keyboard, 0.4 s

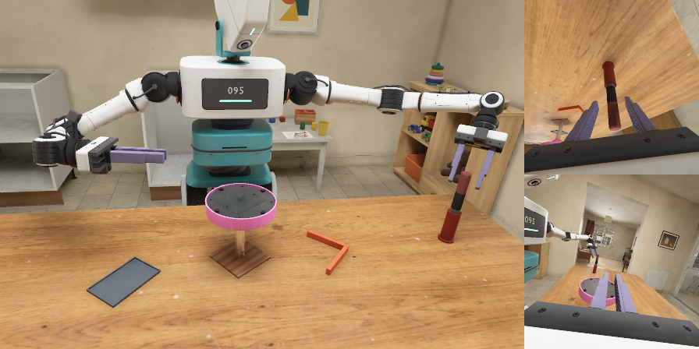R -224 347 789, 100 1 0, 0 -10 -100, 15. L 620 467 963, -36 78 -51, 82 0 -58, 62. Base. Camera 655, 2 44 90, 100 -4 0

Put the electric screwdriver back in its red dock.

esc
